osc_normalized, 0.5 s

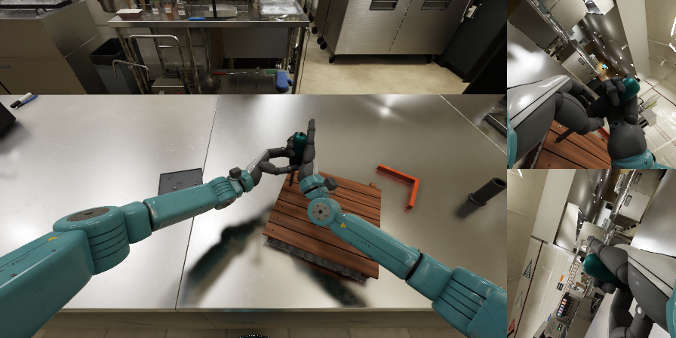R 597 -76 230, 47 78 41, 87 -50 -3, 0, tips 66 97 78, 20 30 82, 5 25 66. L 570 -115 154, -9 -99 7, -100 9 1, 27, tips 15 -26 124, 22 -69 125, 4 -67 125. Base. Head 0 48. Camera 151 0 590, 67 0 -74, 0 -100 0

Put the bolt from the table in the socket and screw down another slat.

[-0.002, -0.001, -0.029, 0.000, 0.000, 0.000, 1.00, 0.000, 0.000, 0.000, 0.000, 0.000, 0.000, 0.000, 0.000, 0.000, -0.001, 0.001, -0.014, 0.000, 0.000, 0.000, 0.74, 0.000, 0.000, 0.000, 0.000, 0.000, 0.000, 0.000, 0.000, 0.000, 0.000, 0.000, 0.000, 0.000, 0.000]
